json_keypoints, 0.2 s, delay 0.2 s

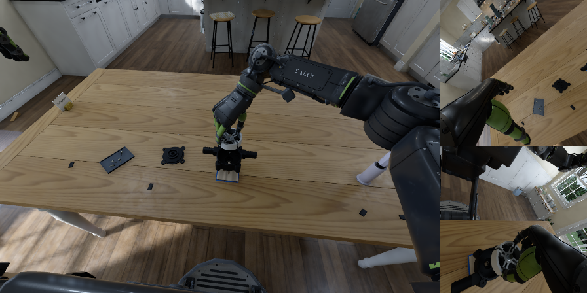R 475 23 205, 5 7 -100, -70 71 1, 40, tips 15 8 125, 15 81 126, 6 44 68, -10 41 61, -22 40 55. L 366 446 445, 0 0 -100, -100 0 0, 96, tips 15 12 123, 21 -106 124, 4 -106 125, -13 -107 122, -28 -104 102. Base. Head 6 50. Camera 100 11 598, 64 6 -76, 10 -99 0
{"right": {"points": [469.1, 15.5, 324.6, 495.8, 2.0, 204.6, 453.9, 44.8, 205.4], "thumb": [15.3, 7.8, 124.5], "index": [15.1, 81.5, 125.6], "middle": [6.1, 44.0, 68.2], "ring": [-9.9, 40.8, 60.9], "little": [-21.7, 39.7, 55.1]}, "left": {"points": [366.4, 445.4, 565.1, 308.4, 445.5, 445.1, 424.4, 445.6, 445.1], "thumb": [15.0, 12.0, 123.1], "index": [21.1, -105.6, 124.2], "middle": [4.0, -106.2, 125.3], "ring": [-12.6, -106.9, 121.5], "little": [-28.2, -104.4, 102.2]}, "base": [0.0, 0.0, 0.000], "head": [0.102, 0.866]}

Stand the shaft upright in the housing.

{"right": {"points": [469.0, 15.2, 316.2, 490.8, 6.5, 196.4, 459.2, 38.7, 196.8], "thumb": [15.2, 12.5, 124.5], "index": [15.2, 77.6, 125.5], "middle": [6.1, 44.2, 68.8], "ring": [-9.9, 40.8, 60.8], "little": [-21.4, 40.2, 55.4]}, "left": {"points": [366.1, 444.9, 565.4, 308.2, 445.1, 445.4, 424.2, 445.1, 445.5]}, "base": [0.0, 0.1, 0.000]}
